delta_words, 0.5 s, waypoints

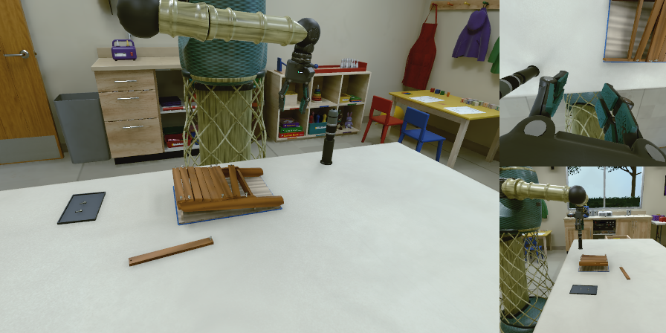R 150 275 1017, -11 99 -2, -99 -11 -1, 60. Base. Camera 517, 1 45 89, 100 -2 0

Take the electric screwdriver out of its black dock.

R right 110 up 25 away 43 tipaway 2 ccw 13 tipright 5 B500500500
